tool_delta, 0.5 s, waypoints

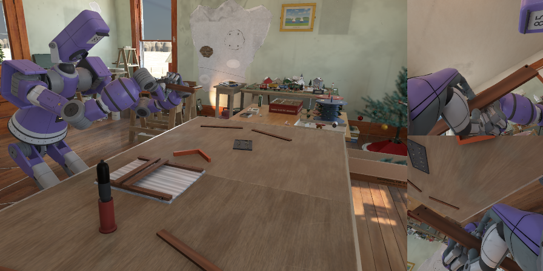R -163 169 1332, 31 -26 91, -7 95 29, 23, tips 17 20 106, 17 74 107, 6 44 74, -10 40 66. L -173 167 1333, -32 27 -91, -5 95 30, 11, tips 17 -28 107, 18 -64 108, 6 -45 63, -10 -43 55. Base. Camera 1237, 1 29 96, 100 -2 0

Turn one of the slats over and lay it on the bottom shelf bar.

R500501514500500500499t500501500i500499500m500500500r500500500 L500500500500500500489t500495498i501507497m500500500r500500500
